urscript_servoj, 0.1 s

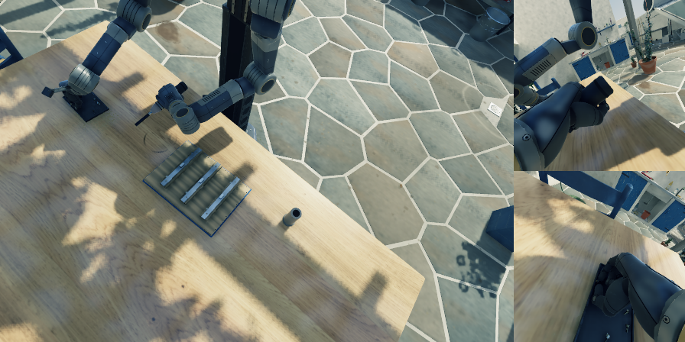R joints 21 25 -45 58 -21 -84 123, 516 -290 -2, 22 -2 -98, -9 -100 0, 1, tips 17 36 105, 19 59 107, 6 43 74, -10 40 66, -21 39 60. L joints 21 -2 -31 82 63 -95 -87, 249 -25 63, -34 -39 -86, 9 89 -44, 0, tips 36 -65 102, 20 -35 71, 6 -34 71, -9 -30 67, -21 -29 65. Torso joints 659. Base. Camera 662 555 907, -42 -16 -89, -63 76 17
servoj([0.3655, 0.4448, -0.7860, 1.0184, -0.3634, -1.4708, 2.1472]) # right
rq_move(253) # right
set_thumb([0.017, 0.036, 0.105]) # right
set_index([0.019, 0.059, 0.107]) # right
set_middle([0.006, 0.043, 0.074]) # right
set_ring([-0.010, 0.040, 0.066]) # right
set_little([-0.021, 0.039, 0.060]) # right
servoj([0.3592, -0.0384, -0.5475, 1.4247, 1.0964, -1.6535, -1.5143]) # left
rq_move(255) # left
set_thumb([0.036, -0.065, 0.102]) # left
set_index([0.020, -0.035, 0.071]) # left
set_middle([0.006, -0.034, 0.071]) # left
set_ring([-0.009, -0.030, 0.067]) # left
set_little([-0.021, -0.029, 0.065]) # left
set_torso([0.659])
set_base([0.000, 0.000, 0.0000])

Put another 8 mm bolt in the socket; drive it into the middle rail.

servoj([0.3616, 0.4462, -0.7861, 1.0059, -0.3597, -1.4643, 2.1513]) # right
rq_move(254) # right
set_thumb([0.018, 0.036, 0.107]) # right
set_index([0.018, 0.056, 0.108]) # right
set_ring([-0.010, 0.040, 0.065]) # right
servoj([0.3589, -0.0395, -0.5476, 1.4328, 1.0925, -1.6535, -1.5121]) # left
set_thumb([0.034, -0.071, 0.099]) # left
set_index([0.021, -0.043, 0.056]) # left
set_middle([0.006, -0.043, 0.058]) # left
set_ring([-0.010, -0.041, 0.052]) # left
set_little([-0.022, -0.040, 0.046]) # left
set_base([0.000, 0.000, -0.0001])
